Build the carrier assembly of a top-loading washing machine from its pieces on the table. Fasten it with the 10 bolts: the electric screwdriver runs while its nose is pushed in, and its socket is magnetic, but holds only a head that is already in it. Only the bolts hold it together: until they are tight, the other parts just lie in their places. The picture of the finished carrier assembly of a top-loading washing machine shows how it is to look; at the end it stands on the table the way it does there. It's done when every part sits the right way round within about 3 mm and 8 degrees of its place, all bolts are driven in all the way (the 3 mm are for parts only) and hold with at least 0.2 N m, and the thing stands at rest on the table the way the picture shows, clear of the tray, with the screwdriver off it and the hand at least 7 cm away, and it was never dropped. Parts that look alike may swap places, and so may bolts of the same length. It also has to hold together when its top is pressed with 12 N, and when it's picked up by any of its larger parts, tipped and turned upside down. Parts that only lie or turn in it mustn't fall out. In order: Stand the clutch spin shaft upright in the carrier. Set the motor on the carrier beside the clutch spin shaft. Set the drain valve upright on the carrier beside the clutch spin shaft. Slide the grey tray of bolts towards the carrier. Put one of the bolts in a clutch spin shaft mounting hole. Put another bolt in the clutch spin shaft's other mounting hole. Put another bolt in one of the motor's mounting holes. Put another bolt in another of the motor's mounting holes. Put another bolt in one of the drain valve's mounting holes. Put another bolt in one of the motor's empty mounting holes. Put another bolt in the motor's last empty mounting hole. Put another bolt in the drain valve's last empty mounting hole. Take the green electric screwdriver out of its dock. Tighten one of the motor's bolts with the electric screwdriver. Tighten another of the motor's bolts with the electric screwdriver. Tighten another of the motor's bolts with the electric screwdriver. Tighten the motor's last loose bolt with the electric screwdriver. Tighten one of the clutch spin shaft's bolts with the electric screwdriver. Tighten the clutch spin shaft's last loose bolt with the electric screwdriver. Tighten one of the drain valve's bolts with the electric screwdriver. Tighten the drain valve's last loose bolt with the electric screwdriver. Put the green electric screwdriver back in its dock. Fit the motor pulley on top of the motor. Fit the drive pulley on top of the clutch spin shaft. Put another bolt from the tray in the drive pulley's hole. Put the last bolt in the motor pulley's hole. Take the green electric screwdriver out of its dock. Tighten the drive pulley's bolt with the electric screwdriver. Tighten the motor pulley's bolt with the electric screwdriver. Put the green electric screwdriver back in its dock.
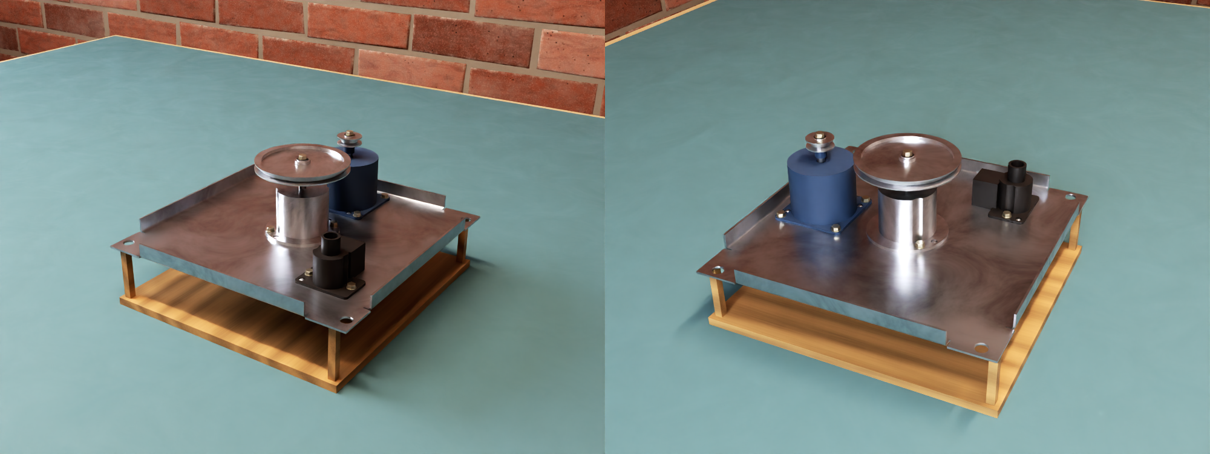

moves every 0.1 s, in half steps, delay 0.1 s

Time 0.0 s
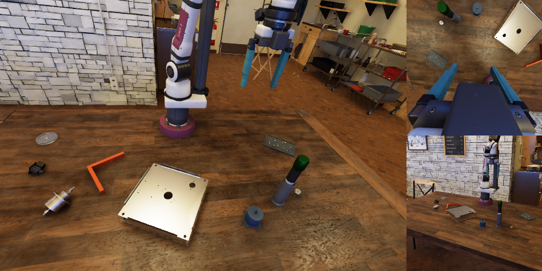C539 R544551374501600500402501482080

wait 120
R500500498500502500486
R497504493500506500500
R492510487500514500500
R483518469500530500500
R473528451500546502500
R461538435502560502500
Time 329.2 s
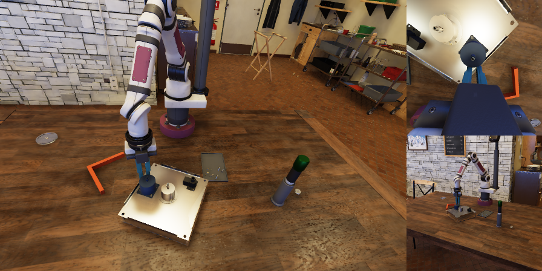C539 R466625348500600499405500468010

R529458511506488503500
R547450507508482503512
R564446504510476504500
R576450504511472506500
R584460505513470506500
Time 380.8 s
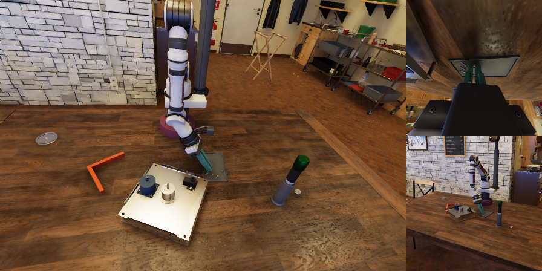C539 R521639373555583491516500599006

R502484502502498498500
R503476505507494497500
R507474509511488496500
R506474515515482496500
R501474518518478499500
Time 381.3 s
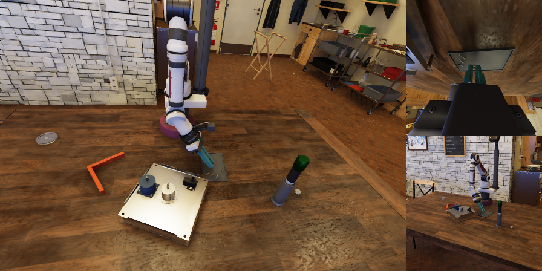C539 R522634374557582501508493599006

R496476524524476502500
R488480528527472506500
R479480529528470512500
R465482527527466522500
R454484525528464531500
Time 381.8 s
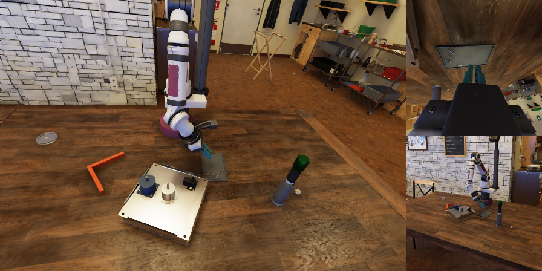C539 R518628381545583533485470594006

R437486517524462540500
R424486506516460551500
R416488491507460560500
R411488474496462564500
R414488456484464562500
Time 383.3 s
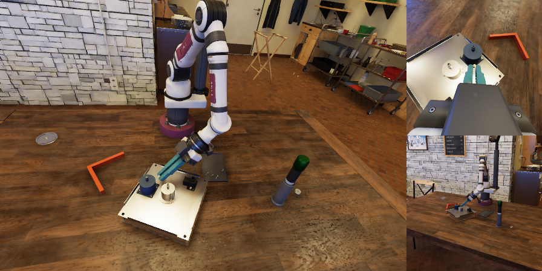C539 R478624344434568467454498589006

R499514496
R498508500500500500500
hold
hold
hold
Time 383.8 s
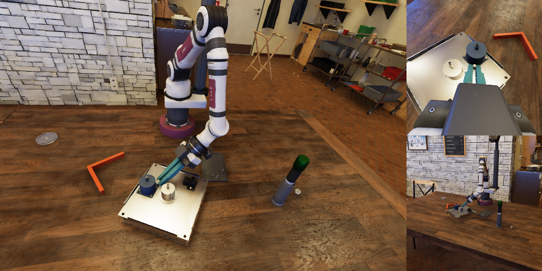C539 R478626343435568465453500588006

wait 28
R498502500
R496504499
R496506499
hold
R500504500
R500504500
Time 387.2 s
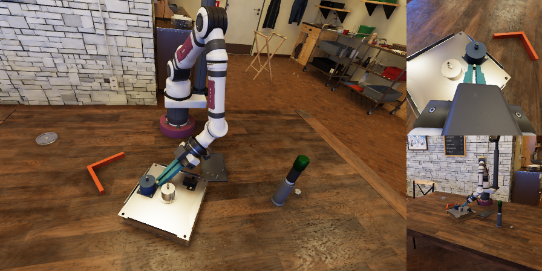C539 R477626343435568465453500588006

R500504500
R500506500
hold
hold
hold
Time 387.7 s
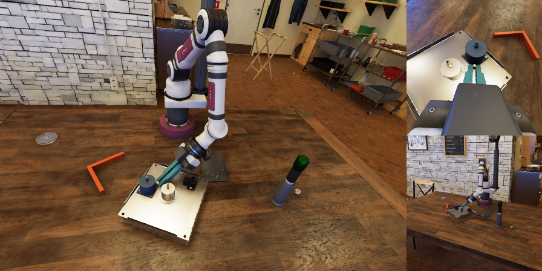C539 R477628343435568465453500588006

hold
hold
hold
hold
hold
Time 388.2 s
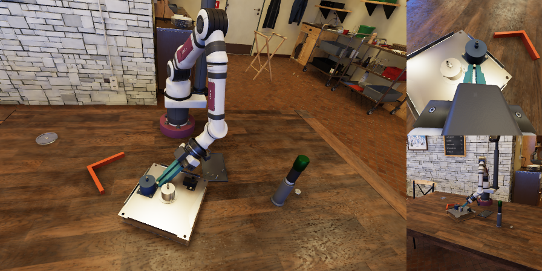C539 R477628343435568465453500588006

R500500500500500500514
R500500500500500500504
hold
hold
hold
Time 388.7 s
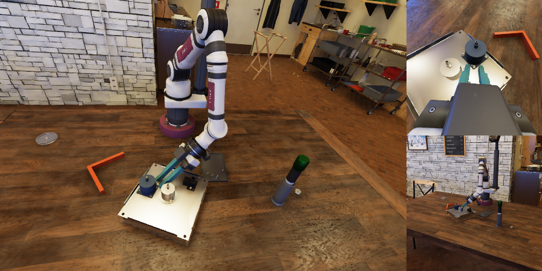C539 R477628343435568466453500588014

hold
hold
hold
hold
hold
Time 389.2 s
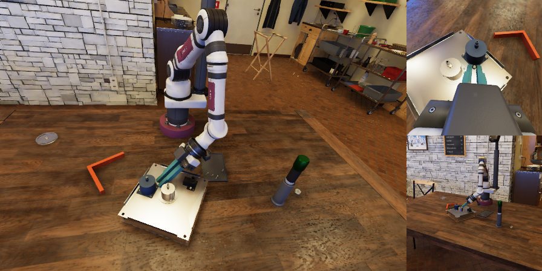C539 R477628343435568465453500588010

hold
hold
hold
hold
hold
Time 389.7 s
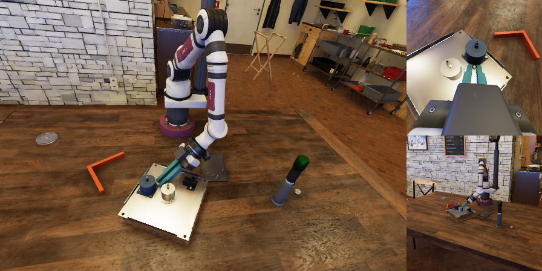C539 R477628343435568465453500588010

hold
hold
hold
hold
hold
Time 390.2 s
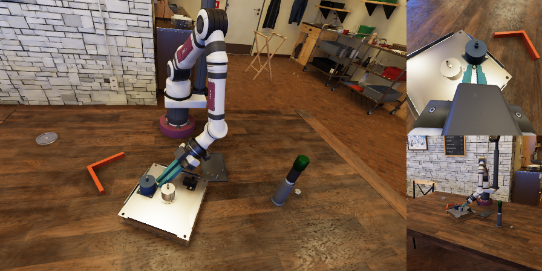C539 R477628343435568465453500588010

hold
hold
hold
hold
hold
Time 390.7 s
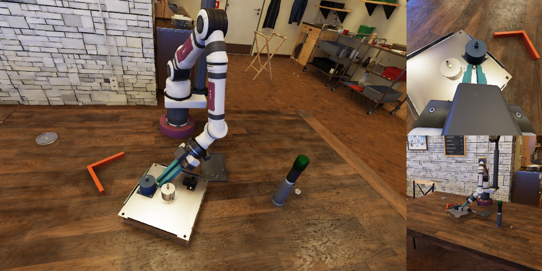C539 R477628343435568465453500588010

hold
hold
hold
hold
hold
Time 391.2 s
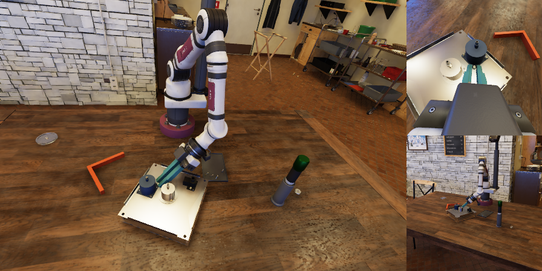C539 R477628343435568465453500588010

hold
hold
hold
hold
hold
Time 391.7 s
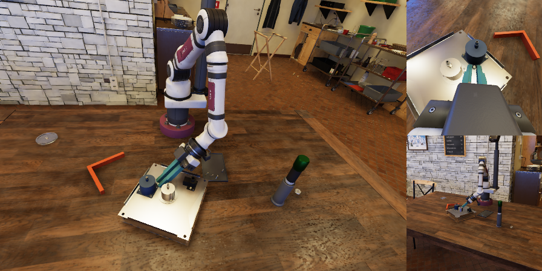C539 R477628343435568465453500588010

hold
hold
hold
hold
hold
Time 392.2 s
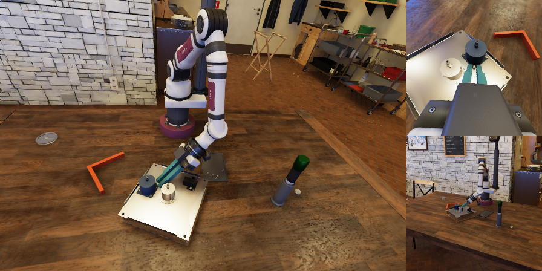C539 R477628343435568465453500588010

hold
hold
hold
hold
hold
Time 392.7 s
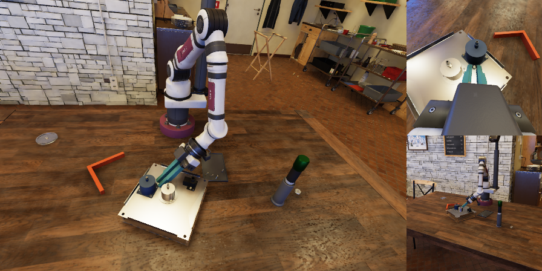C539 R477628343435568465453500588010

hold
hold
hold
hold
hold
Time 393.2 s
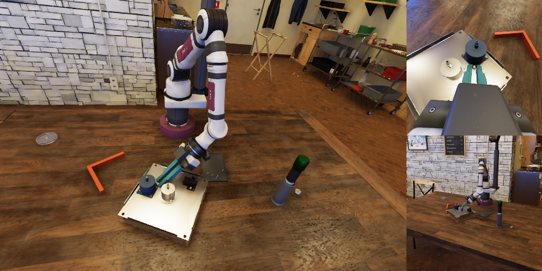C539 R477628343435568465453500588010

hold
hold
hold
hold
hold
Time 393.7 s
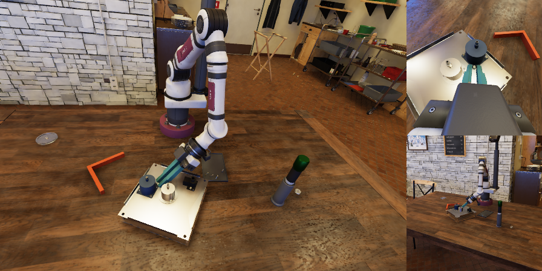C539 R477628343435568465453500588010

hold
hold
hold
R500498500
R500494500
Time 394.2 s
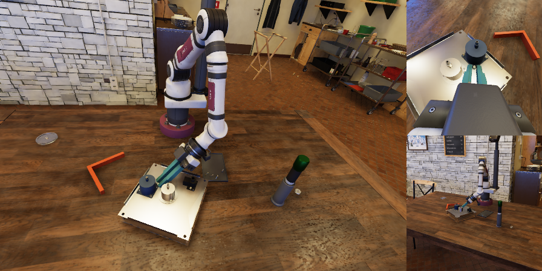C539 R477628343435568465453500588010

R506484503502496502500
R512472504506494503500
R520458503515486506500
R528450504525474510505
R535450507532466513500
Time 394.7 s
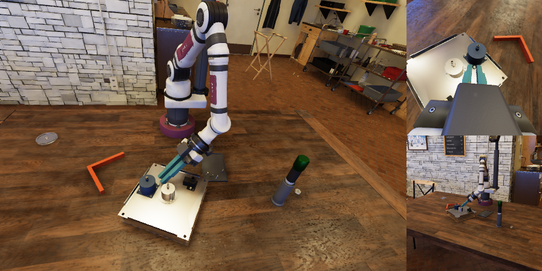C539 R480620344436568465445491583010

R539452510540460514500
R543458511544454517497
R545466509546450517500
R547474511546448519500
R547480513546448519500
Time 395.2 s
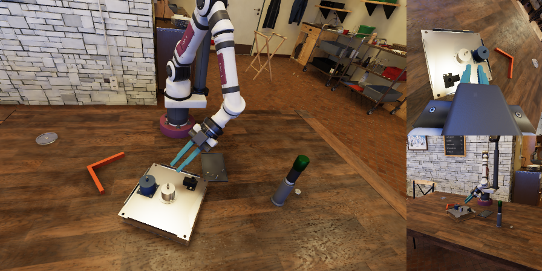C539 R492609346440573466422457545012

R544488515546448519500
R542496515546448519500
R544500517546446517500
R543504521544446517500
R541506521544446519500
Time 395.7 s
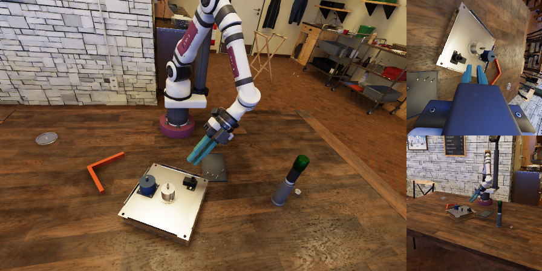C539 R504607351444577469424437482012

R539508520544446519500
R539512522544446519500
R539516522542446517500
R541520525542444517500
R540524526542444517500
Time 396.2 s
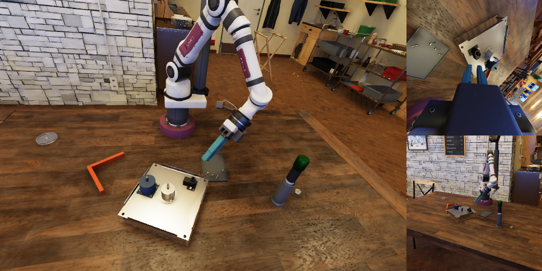C539 R515610357446579471458445428012

R536532526542444519500
R534538526542444519500
R534546526542444517500
R534554526542446517500
R529556523538450516500
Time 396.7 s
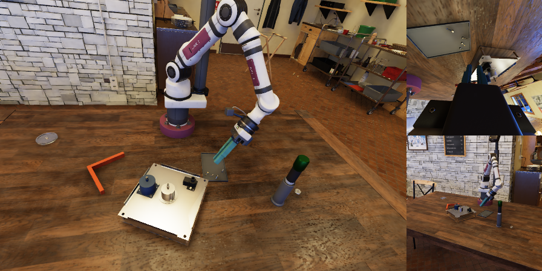C539 R525620365446580474511476404012

R525554522532456513500
R516542517523470508500
R511526510514482504500
R503512505506492501500
hold
